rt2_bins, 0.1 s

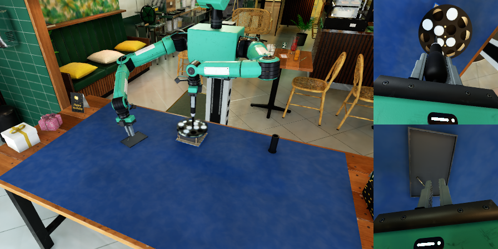R 632 -328 56, -1 23 -97, -2 97 23, 14. L 471 19 261, 0 0 -100, -97 -26 0, 35. Base. Camera 1598 478 915, -76 -34 -55, -40 91 0

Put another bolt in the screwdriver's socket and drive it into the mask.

0 129 122 123 117 126 141 224 128 128 128 128 128 128 255 128 128 128
